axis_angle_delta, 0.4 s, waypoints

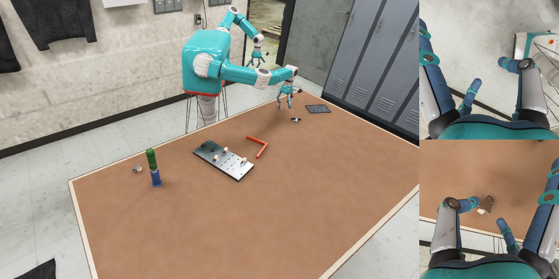R 534 -19 67, 0 -1 -100, -94 -33 0, 42, tips 0 -28 123, 96 0 108, 0 27 123, -95 0 110. L 316 490 91, 2 0 -100, 65 -76 1, 42, tips 0 28 124, 96 0 108, 0 -28 123, -92 0 112. Base. Camera 311 -1468 895, -15 75 -65, 98 19 0

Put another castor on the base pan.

right position: -1.0 1.4 -1.3; rotation: 0.05 0.04 1.00 0.4; gripper: 3.4; thumb: 0.0 0.3 0.0; index: -0.1 0.0 0.0; middle: 0.0 -0.2 0.0; ring: -0.1 0.0 -0.1
left position: 0.0 0.0 0.0; thumb: 0.0 0.0 0.0; index: 0.0 0.0 0.0; middle: 0.0 0.0 0.0; ring: -0.4 0.0 -0.4
base: 0.0 0.0 0.0
